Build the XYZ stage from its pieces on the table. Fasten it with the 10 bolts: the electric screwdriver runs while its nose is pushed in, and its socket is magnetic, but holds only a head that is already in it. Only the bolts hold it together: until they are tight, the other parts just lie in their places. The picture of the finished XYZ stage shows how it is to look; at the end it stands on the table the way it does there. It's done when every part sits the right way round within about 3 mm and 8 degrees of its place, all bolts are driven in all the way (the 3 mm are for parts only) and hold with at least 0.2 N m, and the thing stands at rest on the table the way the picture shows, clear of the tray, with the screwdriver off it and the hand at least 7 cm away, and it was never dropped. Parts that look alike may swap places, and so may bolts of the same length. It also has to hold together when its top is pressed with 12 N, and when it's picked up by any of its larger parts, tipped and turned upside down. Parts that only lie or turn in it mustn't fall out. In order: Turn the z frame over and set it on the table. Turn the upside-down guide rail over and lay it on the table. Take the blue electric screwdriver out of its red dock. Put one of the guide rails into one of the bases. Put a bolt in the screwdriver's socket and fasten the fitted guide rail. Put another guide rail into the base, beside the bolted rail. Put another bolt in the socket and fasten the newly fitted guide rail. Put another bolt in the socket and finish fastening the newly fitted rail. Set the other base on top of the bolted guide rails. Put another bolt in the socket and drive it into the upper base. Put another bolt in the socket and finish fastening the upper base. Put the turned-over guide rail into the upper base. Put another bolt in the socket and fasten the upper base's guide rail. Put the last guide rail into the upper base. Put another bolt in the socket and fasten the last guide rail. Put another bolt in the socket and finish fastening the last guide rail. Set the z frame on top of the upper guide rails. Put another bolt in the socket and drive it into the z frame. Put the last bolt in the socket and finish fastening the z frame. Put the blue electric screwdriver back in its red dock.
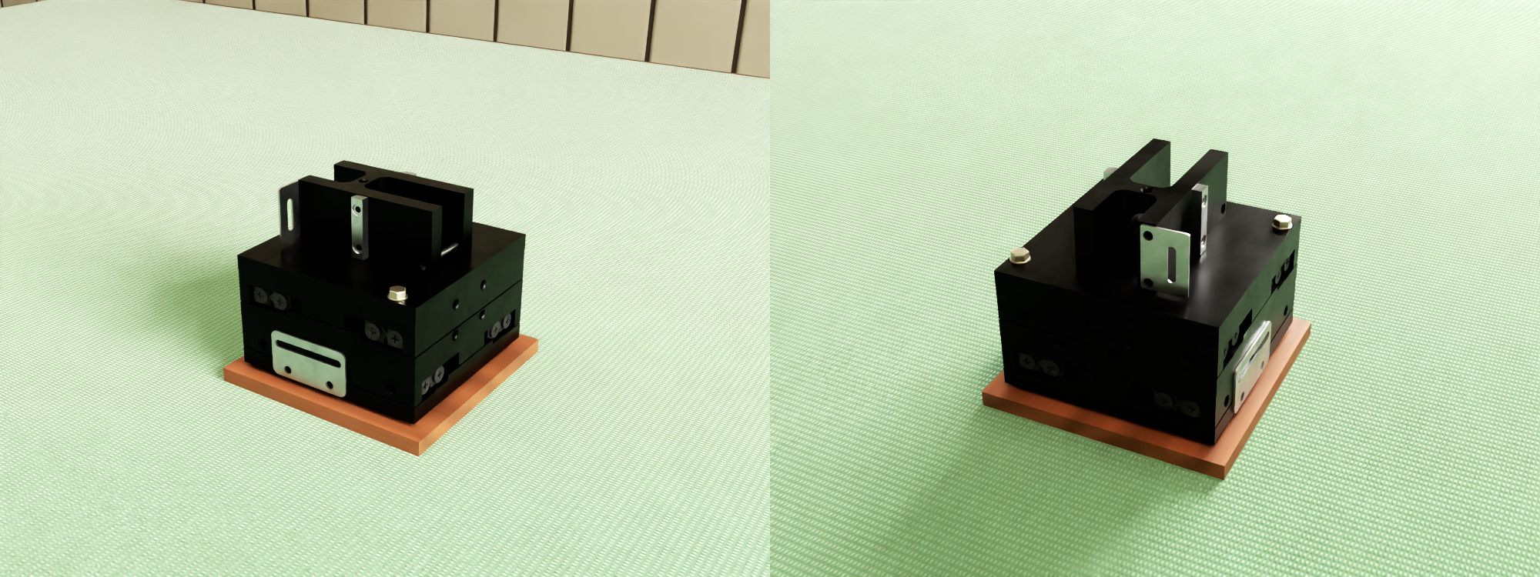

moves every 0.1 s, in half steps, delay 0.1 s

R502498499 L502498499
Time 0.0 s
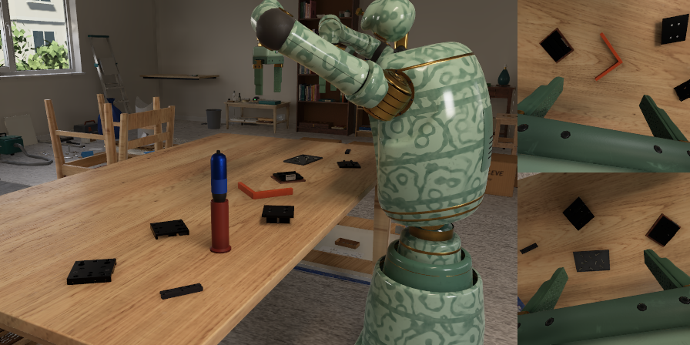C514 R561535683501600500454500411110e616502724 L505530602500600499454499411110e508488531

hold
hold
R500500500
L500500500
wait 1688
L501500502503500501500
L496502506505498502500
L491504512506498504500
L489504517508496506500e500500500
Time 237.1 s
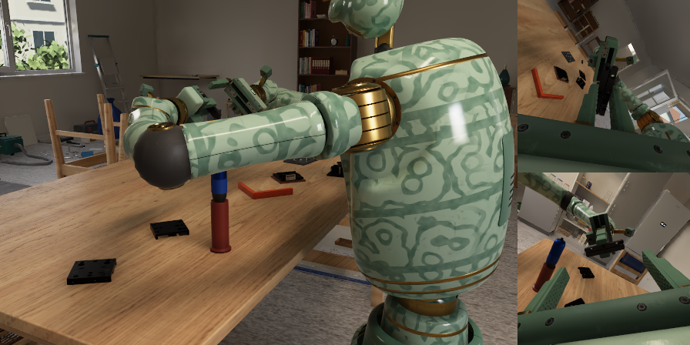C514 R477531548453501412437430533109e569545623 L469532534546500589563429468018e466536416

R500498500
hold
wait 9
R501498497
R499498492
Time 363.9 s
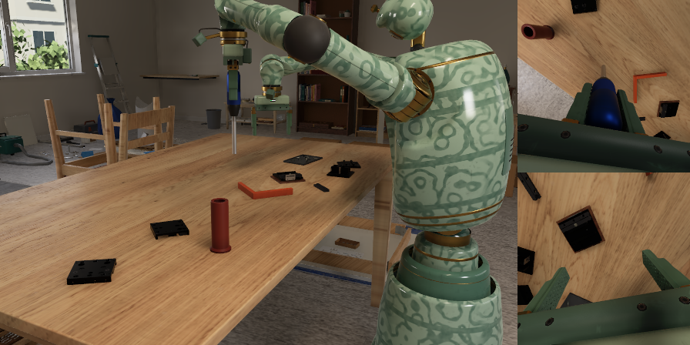C514 R508569646500600500401500485106e573505677 L481529548499600499496501600034e521494491

B500552500
B500554500
B500556500
B500558500
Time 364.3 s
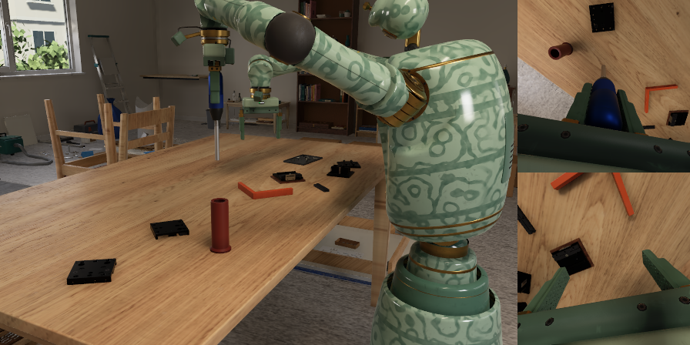C514 R498569627500600500401500485106e563505657 L471529529499600499496501600034e512494472

B500561499
B500562500
B500564500
B500565500
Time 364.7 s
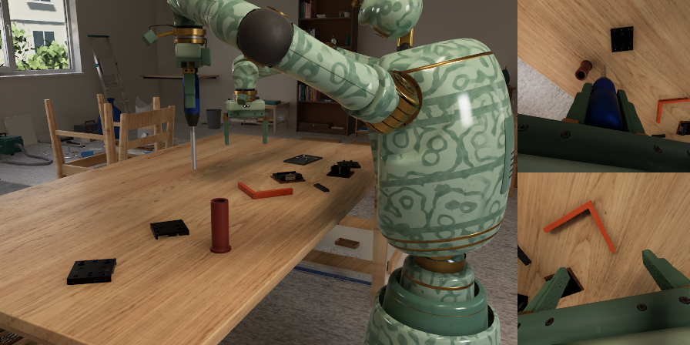C514 R487569605500600500401500485106e552505635 L460529507499600499496501600034e500494450

B500566500
B500566500
B500567500
B500568500
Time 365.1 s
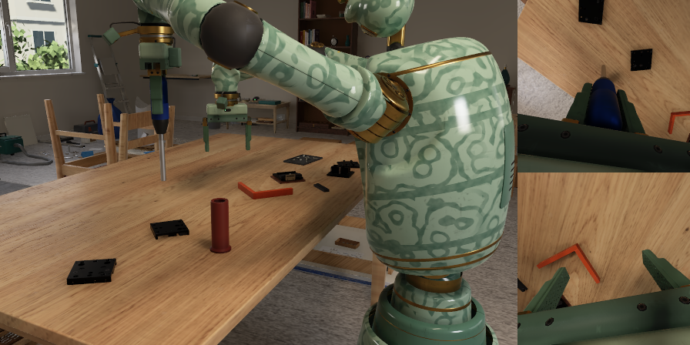C514 R474569580500600500401500485106e539505611 L447529482499600499496501600034e488494426

B500568500
B500568500
B500566500
B500565500
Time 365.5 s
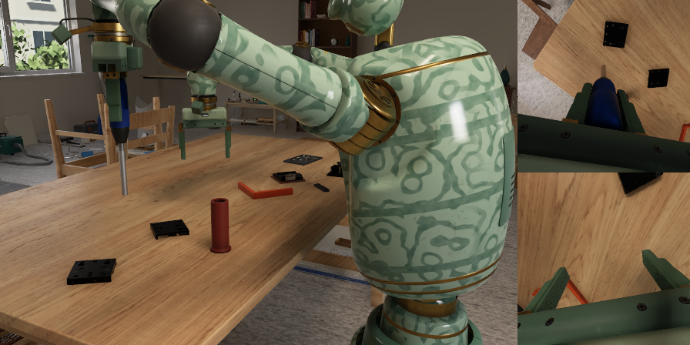C514 R461569555500600500401500485106e526505586 L434529457499600499496501600034e475494400

L503496501 B500565500
B500564500
B500561500
B500560500
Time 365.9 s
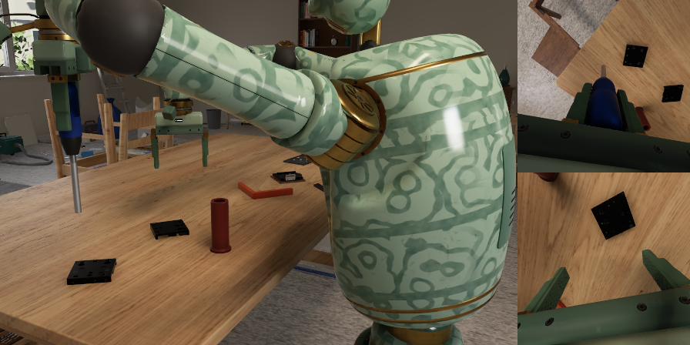C514 R449569530500600500401500485106e514505562 L422529432499600499496501600034e462494376

B500559500
B500556500
B500555500
B500551500
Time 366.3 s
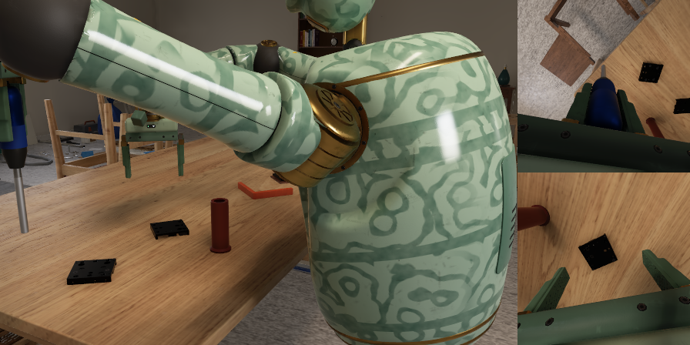C514 R438569509500600500401500485106e503505540 L411529411499600499496501600034e451494354

B500549499
B500546500
B500543500
B500539500
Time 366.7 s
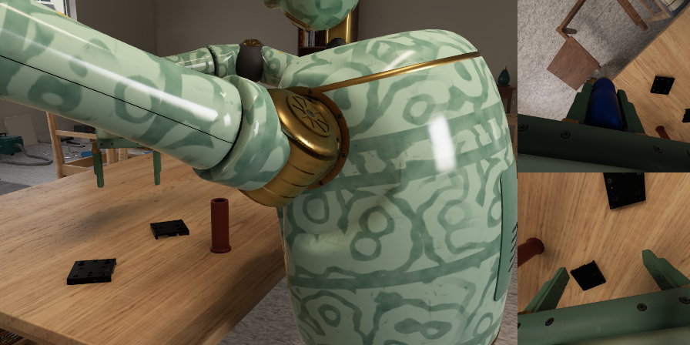C514 R428569491500600500401500485106e493505521 L401529393499600499496501600034e442494336

B500536500
B500533500
B500529500
B500525500
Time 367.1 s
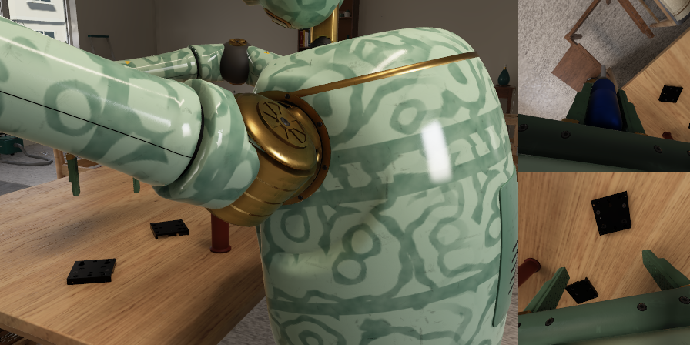C514 R421569477500600500401500485106e486505508 L394529379499600499496501600034e434494322

B500521500
B500517500
B500513500
B500509500
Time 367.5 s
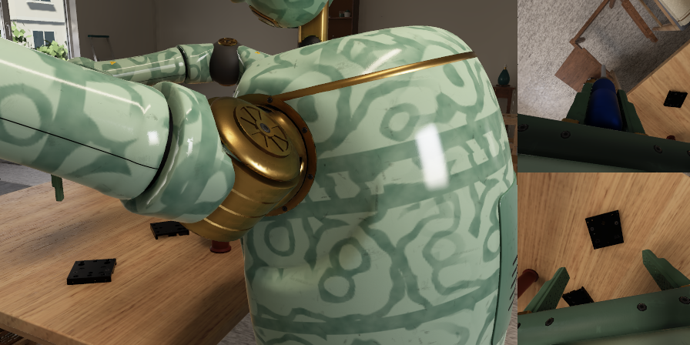C514 R417569469500600500401500485106e482505499 L390529371499600499496501600034e430494314

B500506500
hold
hold
hold
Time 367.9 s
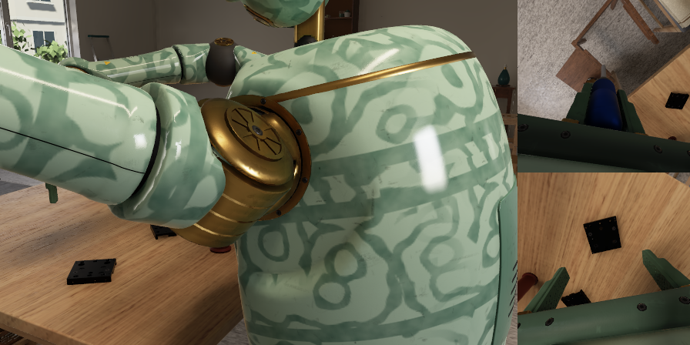C514 R416569466500600500401500485106e481505497 L389529368499600499496501600034e429494312

hold
hold
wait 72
R502500499
R502510499
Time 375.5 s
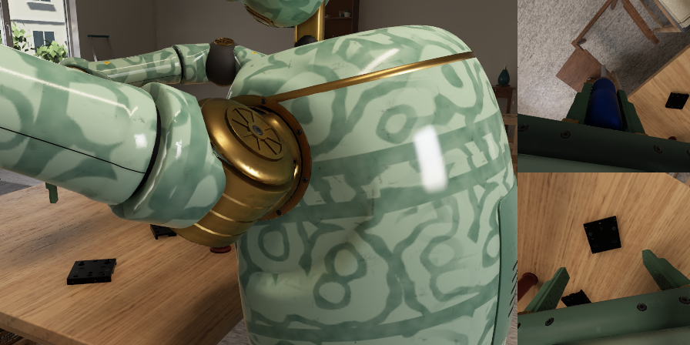C514 R416569466500600500401500485106e481505497 L389529368499600499496501600034e429494312

R502522499500500500503
R502544499
R501566497500500500493
R503584497
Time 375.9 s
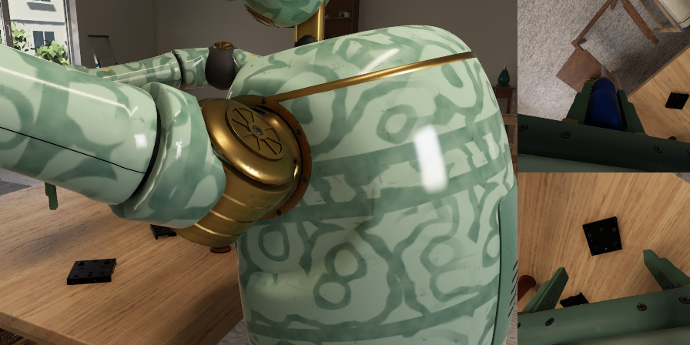C514 R416573466500600500401500485109e480508497 L389529368499600499496501600034e429494312

R504588494500498500492
R504582494
R502572495
R501560497
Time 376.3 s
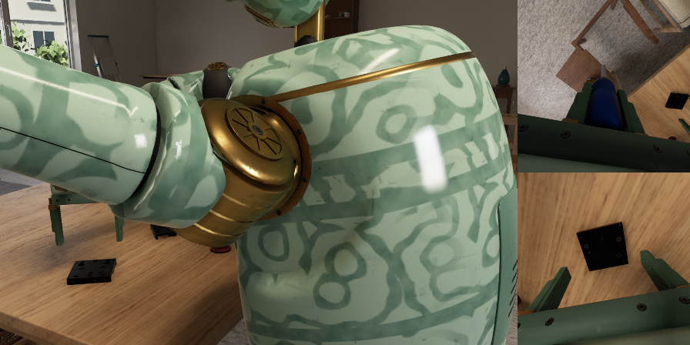C514 R416591465501600500401501484101e478518497 L389529368499600499496501600034e429494312

R501550497
R502538499
R501528502
R501518502
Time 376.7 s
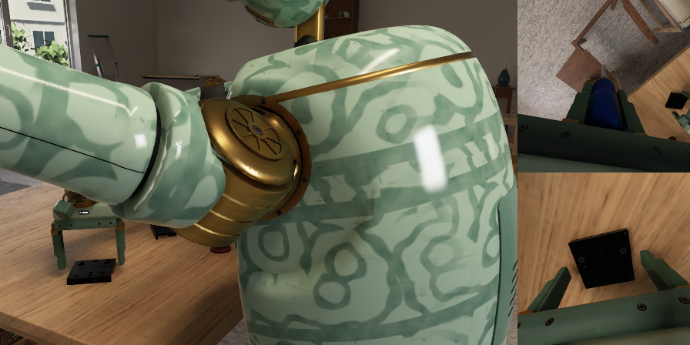C514 R416603465501600500401501484101e477525496 L389529368499600499496501600034e429494312

R500508500
R502504499
hold
hold
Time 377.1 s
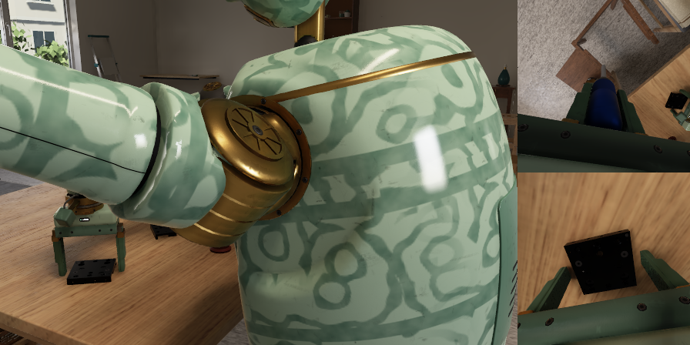C514 R416605465501600500401501484101e477527496 L389529368499600499496501600034e429494312

R500498500500500500460
R500498500500500500460
R502498499500500500460
R502498499501500502490
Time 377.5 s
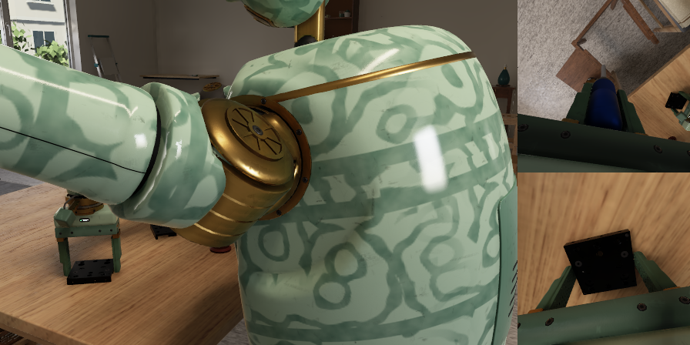C514 R416605465501600500401501485079e477527496 L389529368499600499496501600034e429494312

R502498499501500502490
R502498499500500500490
hold
hold
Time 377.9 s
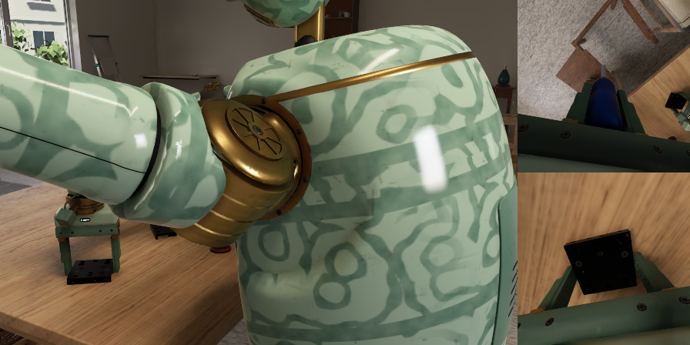C514 R416605465500600500401500485080e477527496 L389529368499600499496501600034e429494312

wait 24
R502496499
R502494499
R500482500
R500468500
R501452496
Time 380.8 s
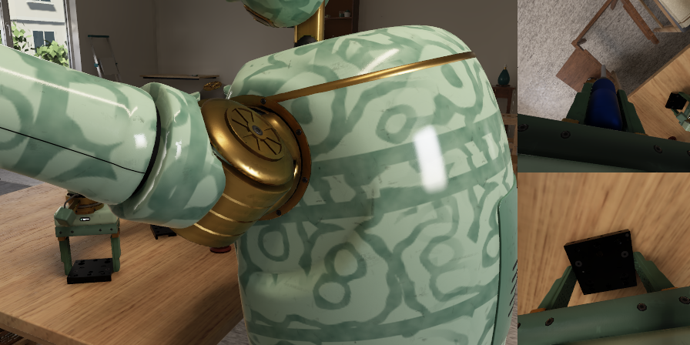C514 R416604465501600500401500485080e477526496 L389529368499600499496501600034e429494312

R502440487500498500500
R499436468500494500500
R498434452500492500500
R495436436500490500500
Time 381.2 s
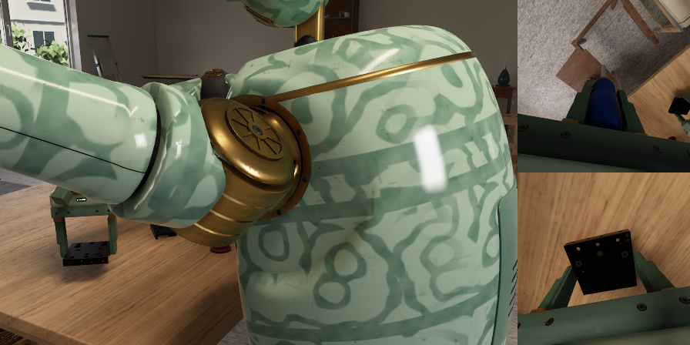C514 R416593462500600500402500483080e477519495 L389529368499600499496501600034e429494312

R492436424500488500500
R494436415499486498500
R495436415499486498500
R496442421500488500500
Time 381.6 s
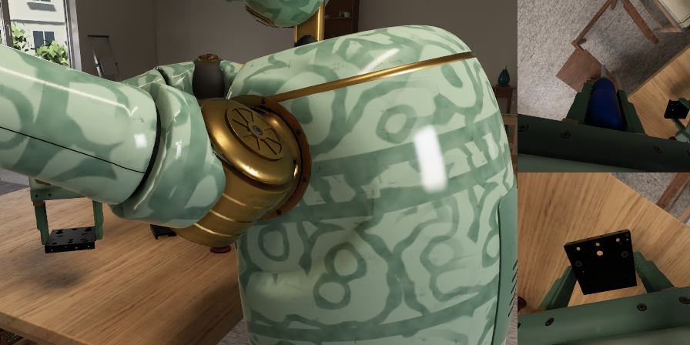C514 R414580447501600500403501474080e474512486 L389529368499600499496501600034e429494312

R494450430500490500500
R495464449500492500500
R497476467
R501488485
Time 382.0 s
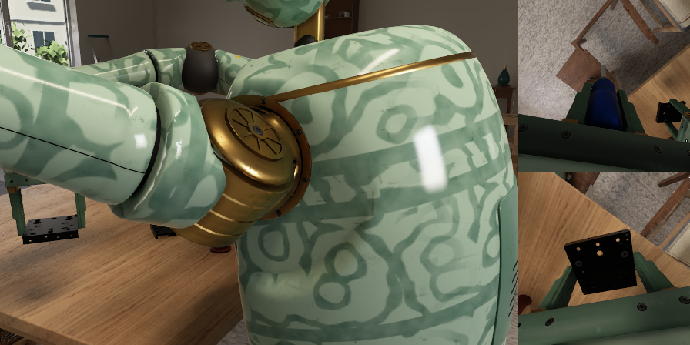C514 R413570433502600500406502467080e471507474 L389529368499600499496501600034e429494312

hold
R502496499500498500500
hold
hold
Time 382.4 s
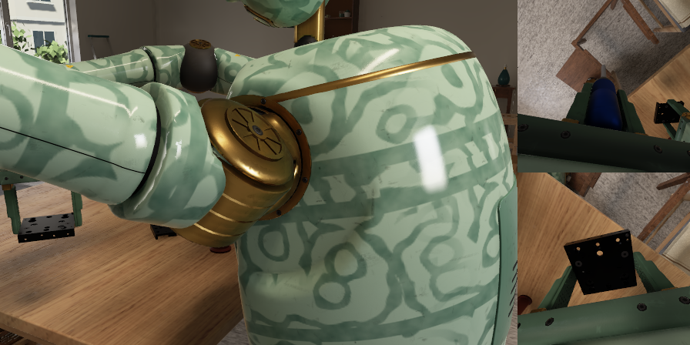C514 R413569431501600500406501466080e471506473 L389529368499600499496501600034e429494312

hold
B500499500
B500496500
B500491500
B500485500
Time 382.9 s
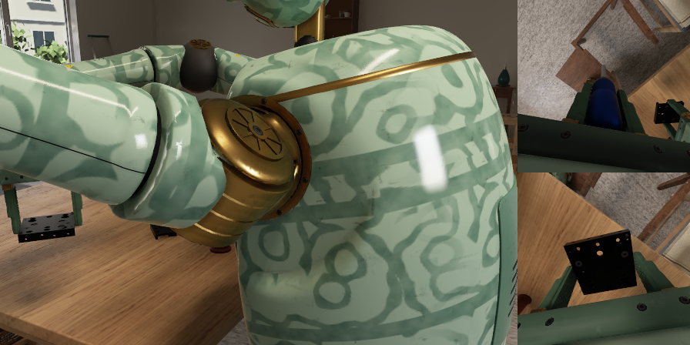C514 R413569431502600500406502466080e471506473 L389529369499600499496501600034e429494312

B500480500
B500475500
B500470500
B500465500
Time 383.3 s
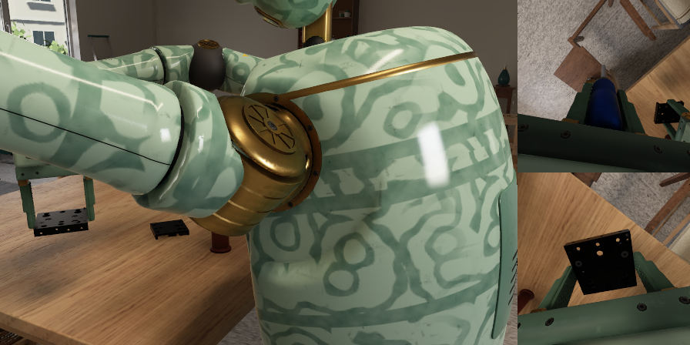C514 R417569438502600500406502466080e475506480 L393529376499600499496501600034e433494319

B500460500
B500455501
B500451501
B500447500
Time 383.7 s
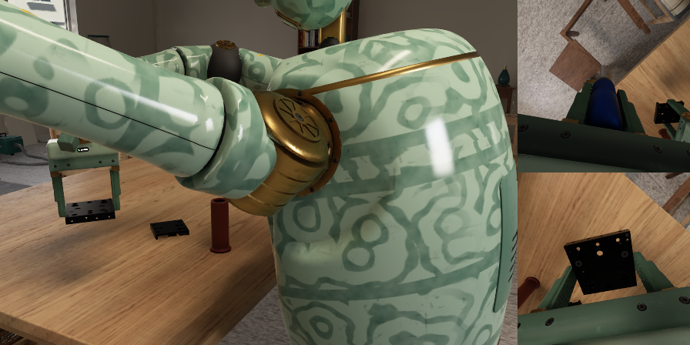C514 R424569452502600500406502466080e482506494 L400529390499600499496501600034e440494334

B500444500
B500440500
B500436500
B500433501
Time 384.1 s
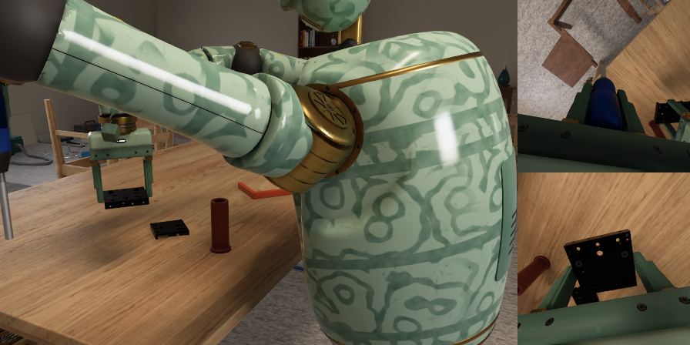C514 R435569473502600500406502466080e493506515 L411529411499600499496501600034e451494354

B500431501
B500429500
B500426500
B500425501
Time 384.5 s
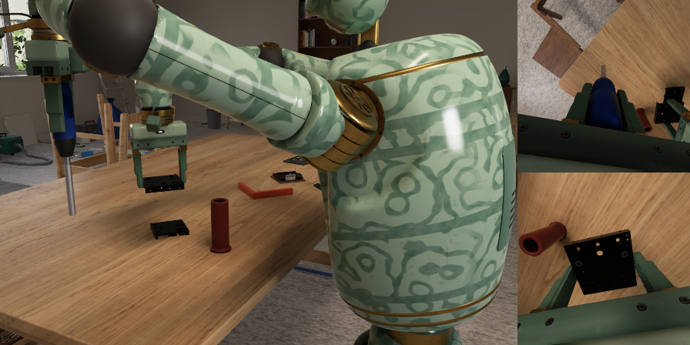C514 R448569498502600500406502466080e506506541 L424529436499600499495501600034e464494380

B500424501
B500423500
B500422500
B500421500
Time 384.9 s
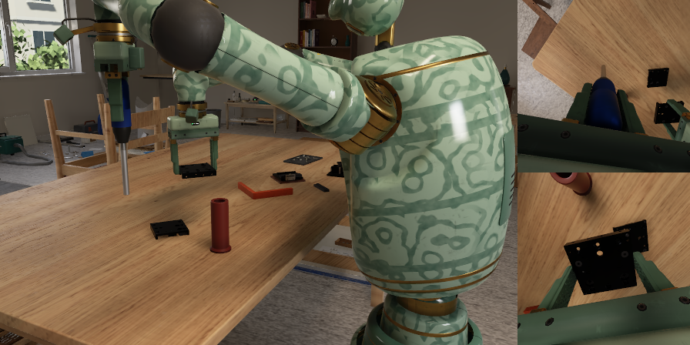C514 R462569527502600500406501465080e520506569 L438529464499600499495501600034e479494408

B500422500
B500423501
B500424501
B500425500
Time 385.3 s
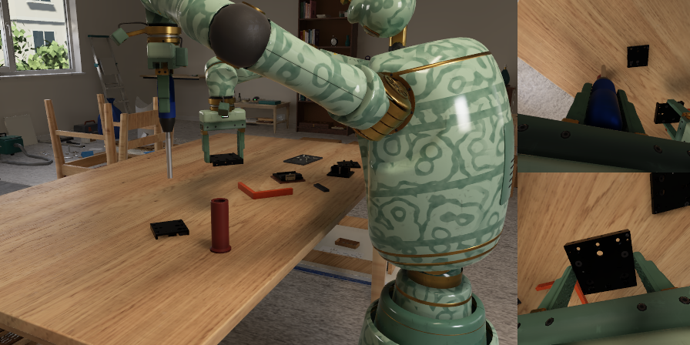C514 R477569556502600500406501465080e535506598 L453529493499600499495501600034e494494437

B500427500
B500429501
B500431501
B500435500
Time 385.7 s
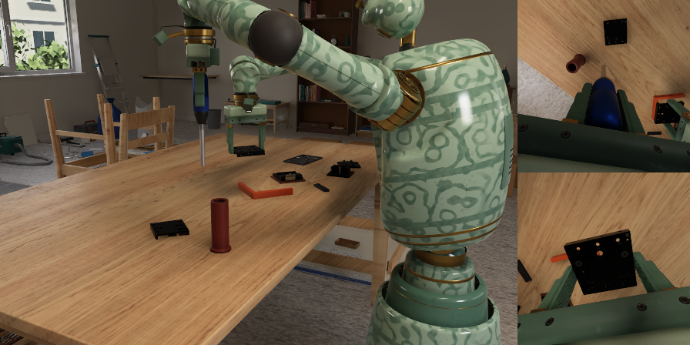C514 R491569583502600500406501465080e549506625 L467529521499600499495501600034e508494464

B500437500
B500441500
B500444500
B500448500
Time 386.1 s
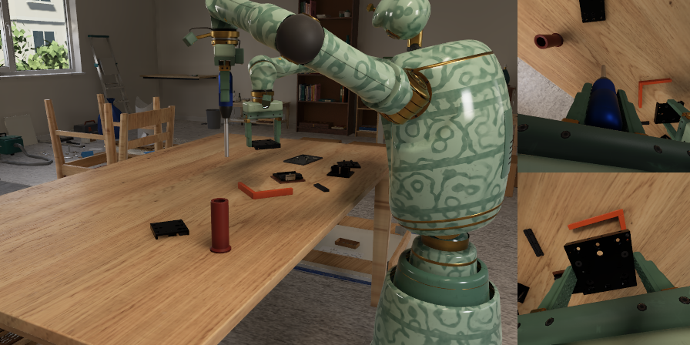C514 R503569606502600500406501465080e561506649 L479529544499600499495501600034e520494488

B500452500
B500456501
B500462501
B500467500
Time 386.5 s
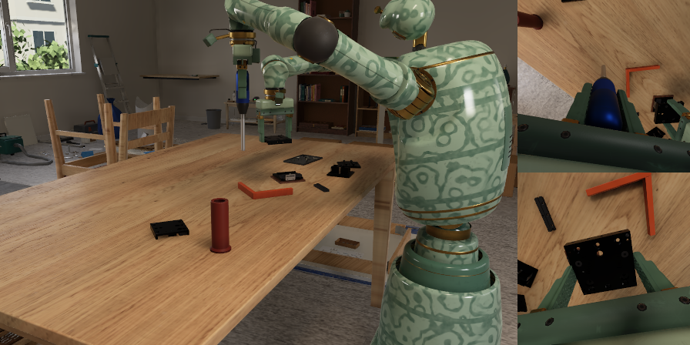C514 R512569625501600500406501465080e570506667 L489529562499600499495501600034e529494506

B500471500
B500475500
B500482500
B500487500
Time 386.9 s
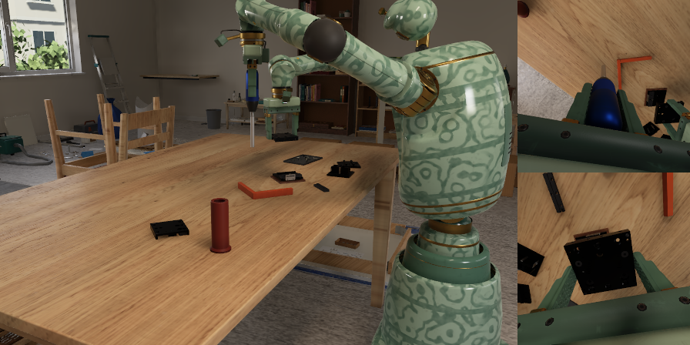C514 R518569636502600500406501465080e575506678 L494529573499600499495501600034e535494517

B500492500
hold
hold
hold
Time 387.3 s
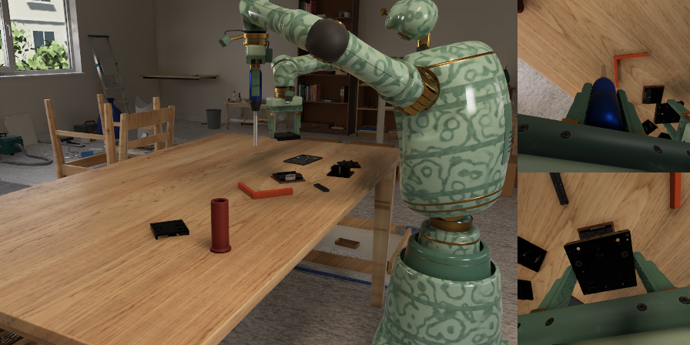C514 R520569639502600500406501465080e577506681 L496529577499600499495501600034e537494520

hold
hold
hold
hold
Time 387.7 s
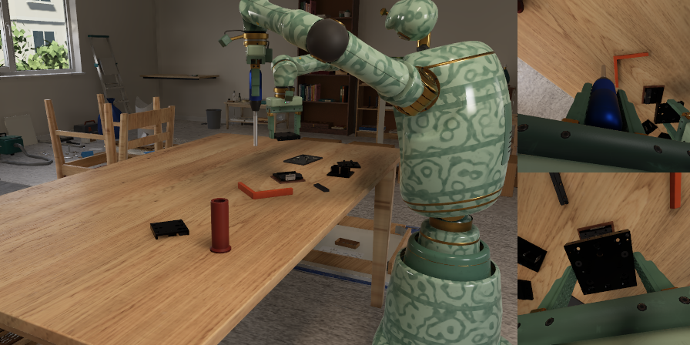C514 R520569639502600500406502465080e577506681 L496529577499600499495501600034e537494520

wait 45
R503506501
R506518504
R509540507500502500500
R510558511
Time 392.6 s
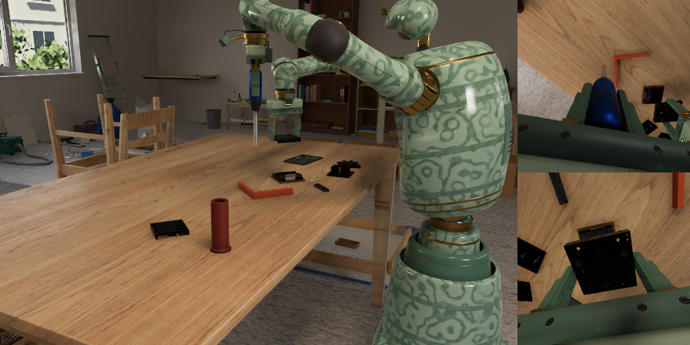C514 R520572640501600500406501465080e577507682 L496529576499600499495501600034e537494520

R513572512500502500500
R512576511
R512570509501502502500
R509558507
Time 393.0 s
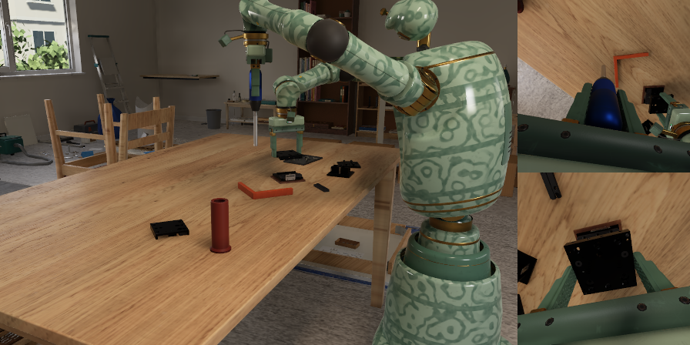C514 R522587642502600500406502466080e576515686 L496529577499600499495501600034e537494520

R506542506
R503530503
R503518501
R502510499
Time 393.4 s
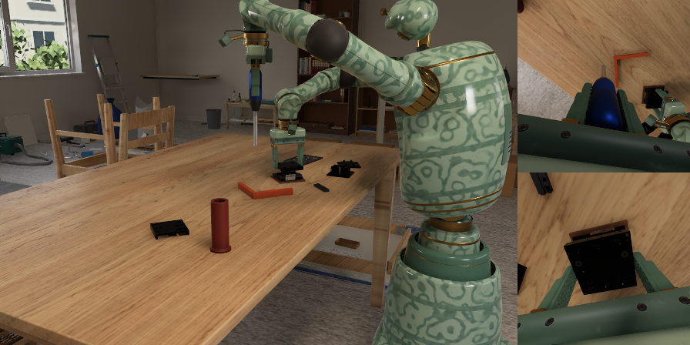C514 R523596643501600500406501467080e576521687 L496529577499600499495501600034e537494520

R502504499
hold
hold
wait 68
R503498501497502499500
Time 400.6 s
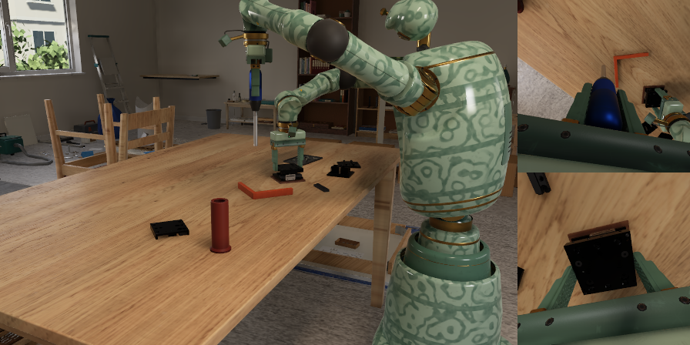C514 R523597643501600500406501467080e576522687 L496529577499600499495501600034e537494520

R503502501493502498500
R503504503489502498500
R503504503489500498500
R503504501489500498500
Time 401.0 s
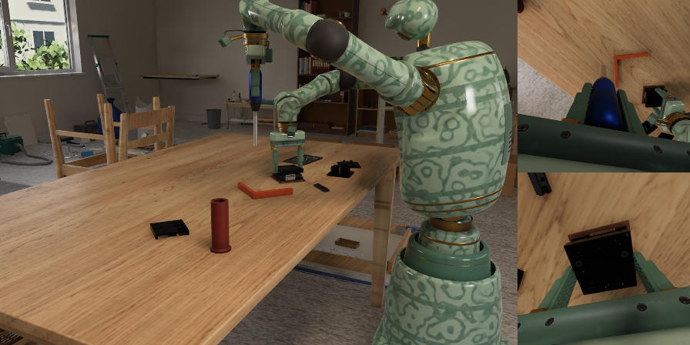C514 R523598643502600495405501468080e577524689 L496529577499600499495501600034e537494520

R500506500
R500504500
hold
R503498497
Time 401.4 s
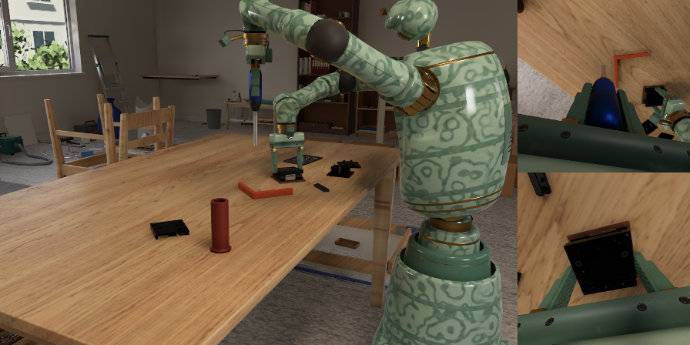C514 R523600643503600491405500468080e577526690 L496529577499600499495501600034e537494520

R503500497504500501500
R503500497507500502500
R501500496508500504500
R501500496507500502500
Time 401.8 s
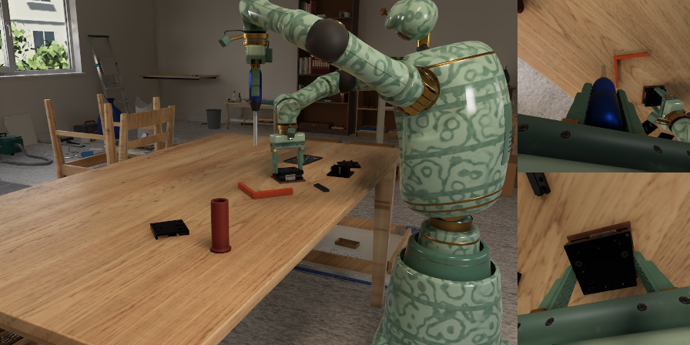C514 R523600643502600494405500468080e577525689 L496529577499600499495501600034e537494520

R501500496504500501500
R501500497503500501500
R499500498
R499500498502500499500
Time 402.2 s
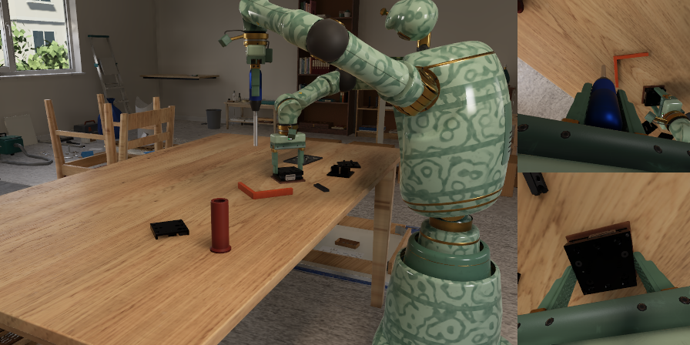C514 R523600643501600498405500468080e576524688 L496529577499600499495501600034e537494520

R499500498503500501500
R502502499503500501500
R503504501
R503504501
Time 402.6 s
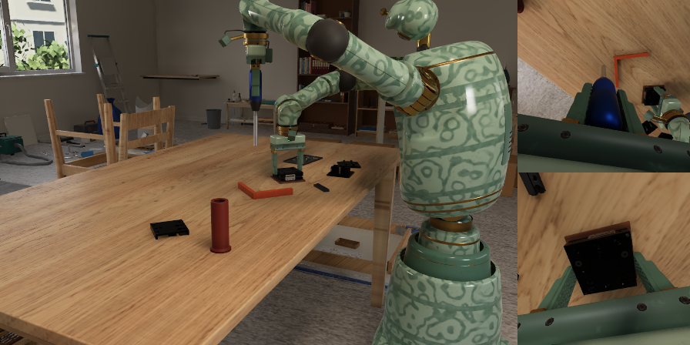C514 R523601643501600499405501468080e576525687 L496529576499600499495501600034e537494520

R503502501
R503502501
R503504501
R503506501
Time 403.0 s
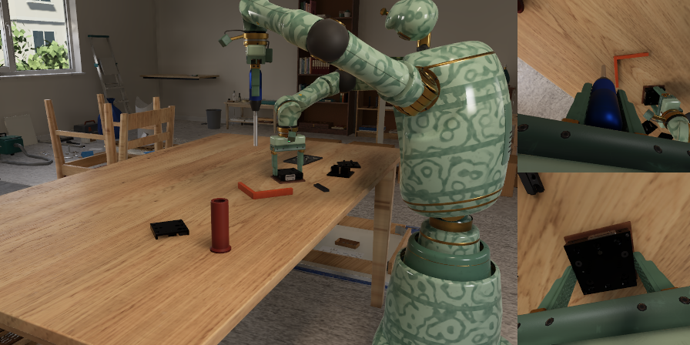C514 R523602643501600499405501468080e576525687 L496529576499600499495501600034e537494520

hold
hold
R503498501
hold
hold
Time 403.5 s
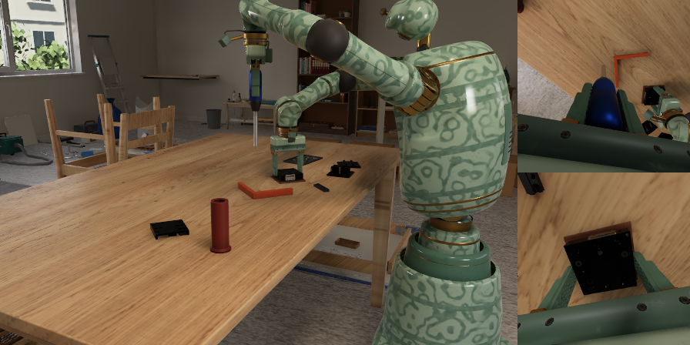C514 R523602643501600499405501468080e576525687 L496529576499600499495501600034e537494520

hold
hold
hold
R503500501500500500518
hold
